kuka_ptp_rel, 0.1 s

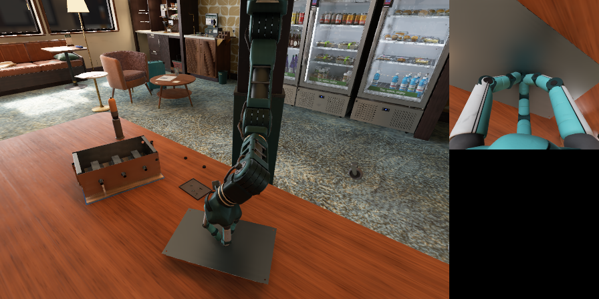R joints 1 37 57 -39 -99 -87, 557 -75 61, -3 3 -100, 16 99 2, 2, tips 0 -14 151, 6 3 149, -6 3 150. Torso joints 689. Base. Camera 1019 -18 616, -86 -11 -50, -13 99 1

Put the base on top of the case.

PTP_REL {A1 1.17, A2 1.07, A3 -1.74, A4 0.62, A5 -1.31, A6 2.65}
GRIP(26.1)
